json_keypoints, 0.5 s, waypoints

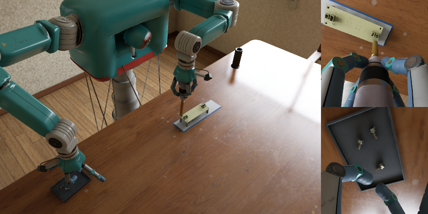R 352 -482 26, 0 0 -100, -53 85 0, 10, tips 0 -12 111, 96 0 109, 0 12 111, -96 0 109. L 411 -17 162, -2 0 -100, 88 -47 -2, 27, tips 0 21 121, 20 0 122, 0 -19 122, -20 0 122. Base. Camera 917 -643 816, -52 52 -67, 70 71 1
{"right": {"points": [352.3, -482.0, 146.1, 359.8, -494.5, 26.0, 343.8, -468.9, 26.1], "thumb": [0.0, -11.9, 111.0], "index": [95.7, 0.0, 108.9], "middle": [0.0, 11.7, 111.4], "ring": [-96.2, 0.0, 108.6]}, "left": {"points": [413.3, -16.9, 282.4, 431.8, -27.5, 162.0, 390.6, -5.7, 162.8], "thumb": [0.0, 20.6, 121.2], "index": [20.0, 0.0, 122.2], "middle": [0.0, -19.4, 122.3], "ring": [-19.6, 0.0, 122.4]}, "base": [0.0, 0.0, 0.000]}

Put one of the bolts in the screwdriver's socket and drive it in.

{"right": {"points": [352.1, -481.8, 146.5, 359.6, -494.4, 26.5, 343.7, -468.8, 26.6], "thumb": [0.0, -11.5, 111.7], "index": [95.9, 0.0, 108.6], "middle": [0.0, 11.5, 110.9], "ring": [-96.0, 0.0, 108.1]}, "left": {"points": [412.4, -20.4, 282.8, 424.8, -26.7, 162.5, 396.4, -11.8, 163.1], "thumb": [0.0, -4.4, 105.3], "index": [-22.0, 6.0, 82.2], "middle": [0.0, 17.5, 90.4], "ring": [22.4, 7.0, 82.4]}}
